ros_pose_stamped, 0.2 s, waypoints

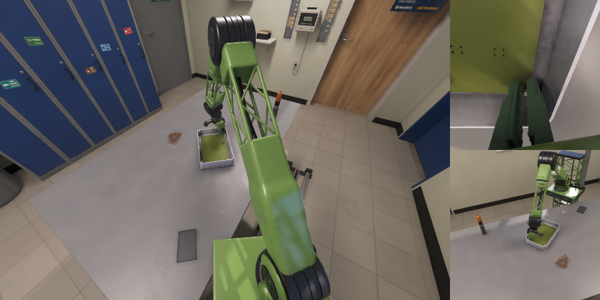R 875 157 28, 9 -18 -98, 90 43 0, 8. Base. Head -4 46. Camera 20 189 745, 69 -5 -72, -7 -100 0
pose: {position: {x: 0.8749, y: 0.1572, z: 0.0284}, orientation: {x: 0.532, y: 0.840, z: -0.054, w: 0.087}}
gripper: {position: 0.0081}
base: {forward: 0.0000, left: 0.0000, turn_left: 0.000}
head: {pan: -0.069, tilt: 0.803}

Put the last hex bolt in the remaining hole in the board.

pose: {position: {x: 0.8739, y: 0.1583, z: 0.0274}, orientation: {x: 0.532, y: 0.840, z: -0.054, w: 0.087}}
gripper: {position: 0.0000}
